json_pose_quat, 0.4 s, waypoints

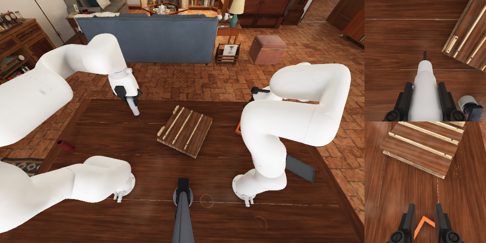R 415 -348 251, 0 64 -77, 100 0 0, 26. L 365 262 336, 0 0 -100, 0 -100 0, 34. Camera -87 2 799, 59 2 -81, 3 -100 0
{"right": {"position": [0.415, -0.348, 0.251], "rotation": [0.242, -0.662, -0.666, -0.243], "gripper": 0.026}, "left": {"position": [0.365, 0.262, 0.336], "rotation": [0.002, 1.000, 0.001, 0.000], "gripper": 0.034}}

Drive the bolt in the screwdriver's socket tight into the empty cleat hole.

{"left": {"position": [0.363, 0.254, 0.340], "rotation": [0.002, 1.000, 0.002, 0.001], "gripper": 0.000}}
